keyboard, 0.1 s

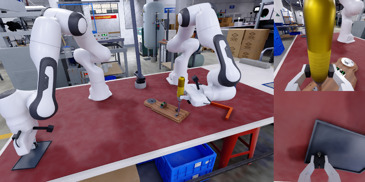R -534 504 488, 0 100 0, 38 0 -92, 2. L 223 370 678, -100 -1 -1, -1 0 100, 33. Camera 519, -2 44 90, 100 6 0

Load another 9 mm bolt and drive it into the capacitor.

R> d1 r1 z4 L> x33
